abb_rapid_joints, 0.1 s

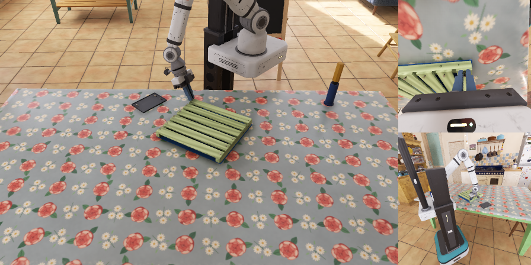R joints 107 43 120 40 37 -155, 25 -408 811, 43 9 -90, -21 98 -1, 6. Torso joints 518. Base. Camera 957 -1316 1672, -54 55 -64, 72 69 0
MoveAbsJ [106.9,43.2,119.6,40.3,37.4,-155.4], vmax, fine, tool0;
g_MoveTo 6.0;
Set_torso [517.5];
Set_base [0.0,0.0,0.0];

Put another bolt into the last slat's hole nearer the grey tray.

MoveAbsJ [107.0,43.5,119.2,40.1,37.9,-155.2], vmax, fine, tool0;
g_MoveTo 20.0;
Set_base [0.1,-0.1,0.0];
